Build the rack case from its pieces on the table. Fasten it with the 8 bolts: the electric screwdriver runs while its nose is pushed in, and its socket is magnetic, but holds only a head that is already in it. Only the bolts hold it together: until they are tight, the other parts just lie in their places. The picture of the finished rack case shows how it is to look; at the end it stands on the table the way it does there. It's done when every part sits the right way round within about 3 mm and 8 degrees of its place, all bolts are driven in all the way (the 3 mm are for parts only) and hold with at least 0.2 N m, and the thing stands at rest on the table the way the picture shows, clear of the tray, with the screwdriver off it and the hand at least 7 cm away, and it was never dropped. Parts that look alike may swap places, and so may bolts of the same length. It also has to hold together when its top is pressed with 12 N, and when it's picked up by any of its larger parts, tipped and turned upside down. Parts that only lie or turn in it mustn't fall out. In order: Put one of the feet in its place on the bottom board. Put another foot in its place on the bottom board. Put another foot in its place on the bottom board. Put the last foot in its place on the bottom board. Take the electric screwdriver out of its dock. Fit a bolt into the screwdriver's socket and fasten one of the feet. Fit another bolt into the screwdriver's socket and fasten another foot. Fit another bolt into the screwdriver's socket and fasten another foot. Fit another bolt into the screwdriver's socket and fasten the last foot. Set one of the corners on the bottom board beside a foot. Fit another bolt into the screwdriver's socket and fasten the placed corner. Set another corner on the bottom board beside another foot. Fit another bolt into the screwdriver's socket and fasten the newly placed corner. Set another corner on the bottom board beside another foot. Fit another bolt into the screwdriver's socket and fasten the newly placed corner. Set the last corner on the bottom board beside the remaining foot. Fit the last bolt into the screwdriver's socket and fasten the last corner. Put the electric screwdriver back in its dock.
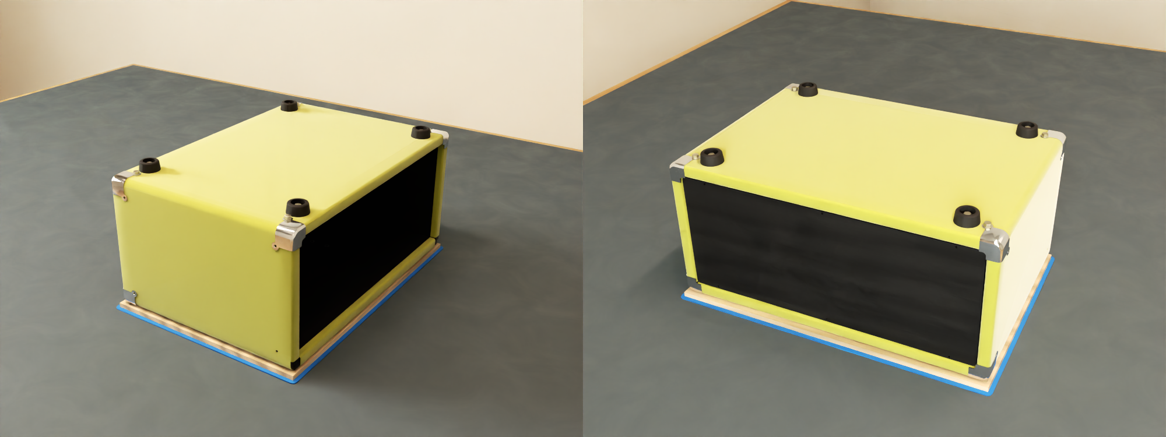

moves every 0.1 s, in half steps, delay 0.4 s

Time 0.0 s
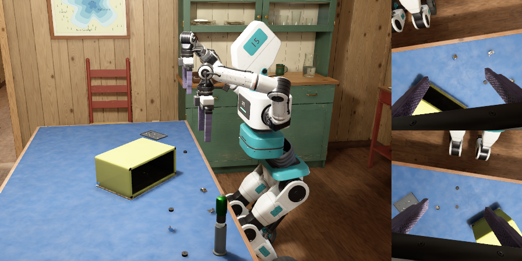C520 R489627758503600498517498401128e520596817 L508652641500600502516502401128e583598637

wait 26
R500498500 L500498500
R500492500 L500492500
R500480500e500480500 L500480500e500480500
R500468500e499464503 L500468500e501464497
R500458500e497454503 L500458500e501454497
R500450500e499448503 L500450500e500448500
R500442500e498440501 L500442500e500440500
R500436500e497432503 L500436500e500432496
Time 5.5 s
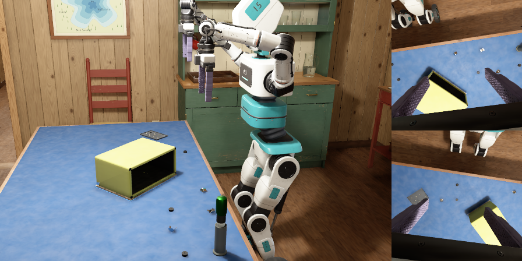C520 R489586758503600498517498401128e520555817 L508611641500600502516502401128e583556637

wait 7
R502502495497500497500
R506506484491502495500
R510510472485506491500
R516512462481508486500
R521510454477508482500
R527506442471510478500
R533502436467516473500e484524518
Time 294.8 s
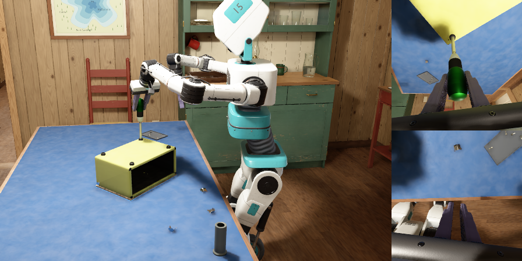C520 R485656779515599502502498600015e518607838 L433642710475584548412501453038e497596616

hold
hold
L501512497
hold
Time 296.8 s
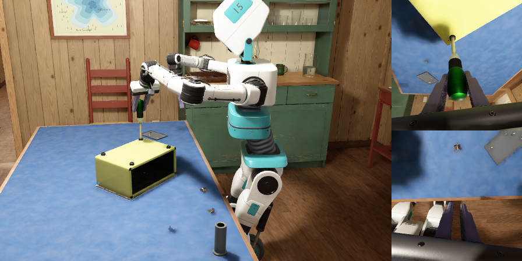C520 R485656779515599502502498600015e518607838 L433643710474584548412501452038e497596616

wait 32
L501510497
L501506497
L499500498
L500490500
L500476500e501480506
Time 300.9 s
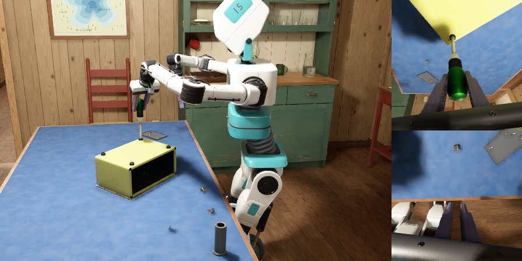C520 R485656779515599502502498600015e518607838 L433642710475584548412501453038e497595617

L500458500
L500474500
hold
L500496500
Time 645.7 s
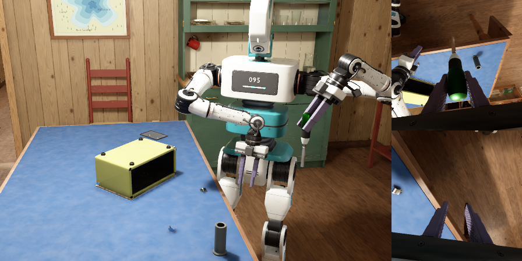C520 R552697626489598486594506467040e490613646 L591622580446584493514500401038e688596622

R478504510522436510496
R480504509521436508500
R480504509521436508497
R478504510520436506500e500486500
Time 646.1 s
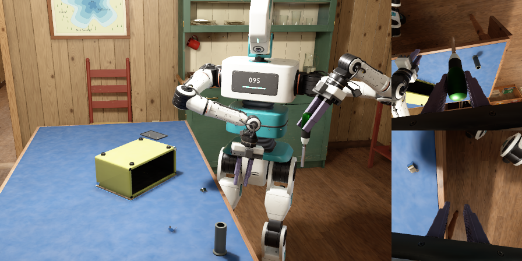C520 R547698627485599494597516516032e488608646 L591622580446584493514500401038e687597622

R478504510522436506500
R477504508523438503500
R479504507523438503500
R480502509523436503500
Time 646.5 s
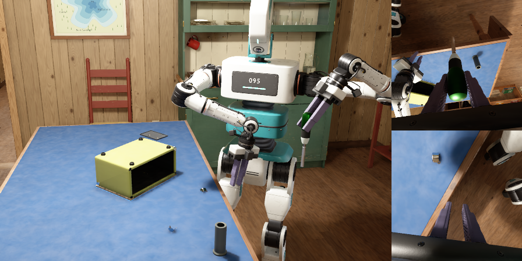C520 R543699629480598501576515563025e488606646 L591622580446584493514500401038e688596622

R480502509524436500500
R479502507523436499500e498492501
R479502507523436499500
R480504509525438498500
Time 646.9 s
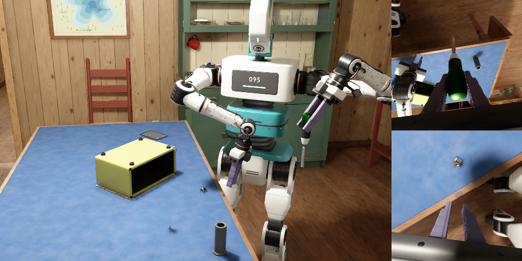C520 R539700631475597508538502593025e487604646 L591622580446584493514500401038e688596622

R480504509527438497500
R480502509526438495500
R480502509525438493500
R480504509527438493500
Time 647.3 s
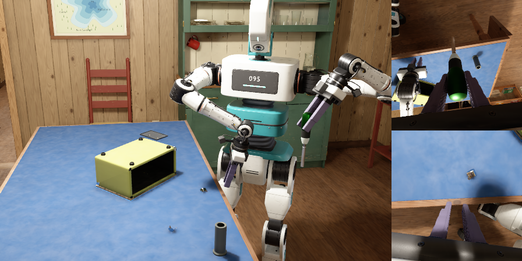C520 R535701633471595513491484598025e486604646 L591622580446584493514500401038e688595622

R478504510527438493500e500498500
R478502510526438491500 Le497506499
R479502507528440490500e496502502
R478502510530440489500 Le499504498
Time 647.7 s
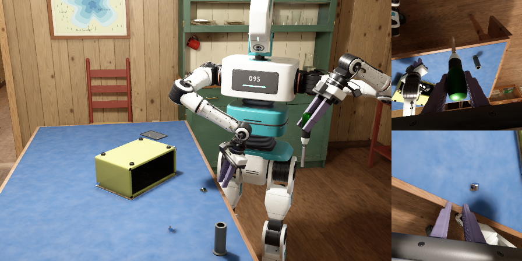C520 R531701635469593517452469582025e485604647 L591622580446584493514500401038e688595622

R479502507529440487500
R478506510529440487500
R477502508529440485500e496500502
R476502510530442485500
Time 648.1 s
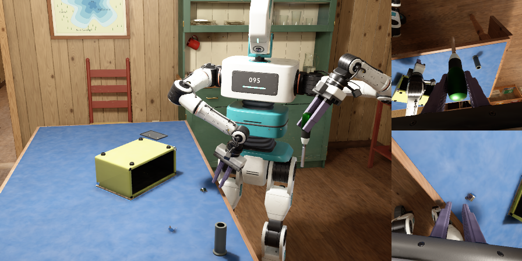C520 R526702638466591523416459537025e484605647 L591621580446584492514500401038e688595622

R475502508530442483500
R475504508530446483500
R477504508526454484500
R482504508519464489500
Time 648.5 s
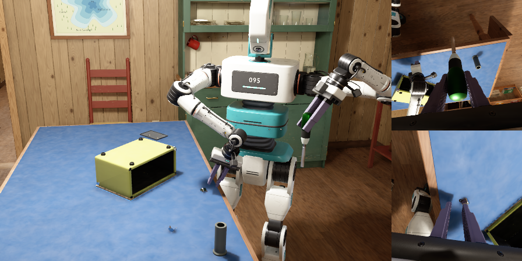C520 R520702640464589528407466487025e483606648 L591622580446584493514500401038e688596622

R487502506514474492500
R493500503508486494500
hold
hold
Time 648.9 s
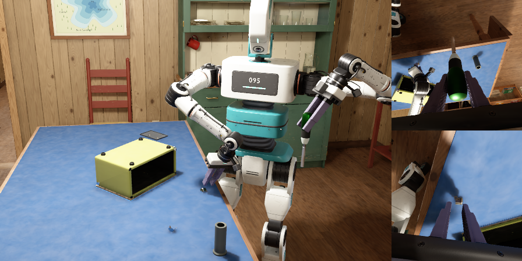C520 R515703642464588532414482453025e482607649 L591622580446584493514500401038e688596622

hold
hold
hold
hold
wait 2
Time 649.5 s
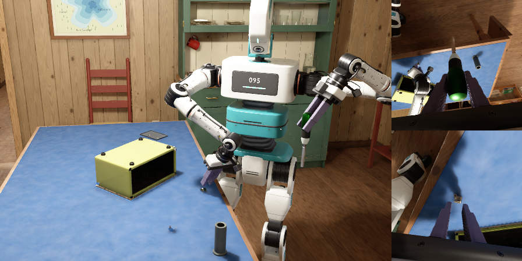C520 R514703642464587533418487444025e481608649 L591622580446584493514500401038e688596622

hold
R500500500500498500500
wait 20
R498502501e504494498
R496506502
R495512504500502500500
R492516508
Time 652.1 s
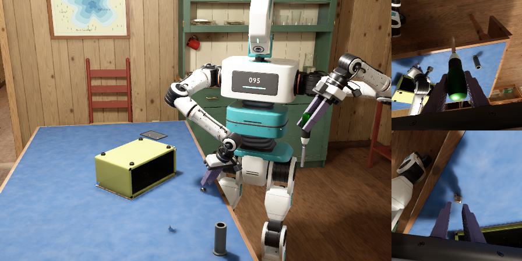C520 R514703642464587533418487444025e481608649 L591622580446584493514500401038e688596622

R491518508
R492518508
R494516507
R493512505
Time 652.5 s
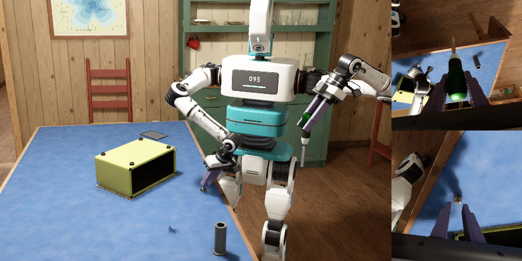C520 R513705643464587533418487444025e481608649 L591622580446584493514500401038e688595622

R494508502
R498504501
R501502502
hold
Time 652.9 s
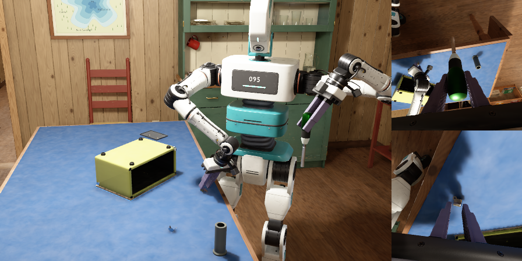C520 R511709644464587533418487444025e480610650 L591622580446584493514500401038e688595622

hold
R500500500
hold
R500500500500502500493
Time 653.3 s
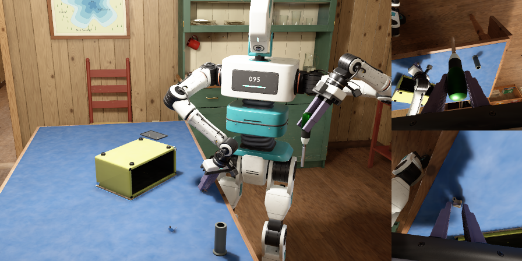C520 R511709645464587533418487444025e480611650 L591622580446584493514500401038e688595622

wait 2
R500500500500500500504
hold
R500500500498500501493
hold
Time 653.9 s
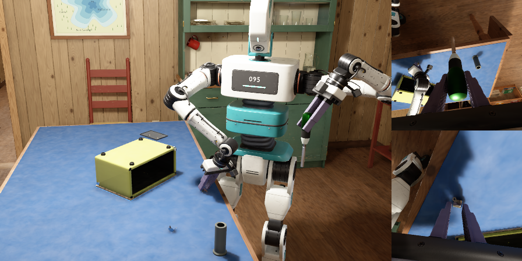C520 R511709645464587533417487445025e480611650 L591622580446584493514500401038e688595622

hold
R500500500500500500504
hold
hold
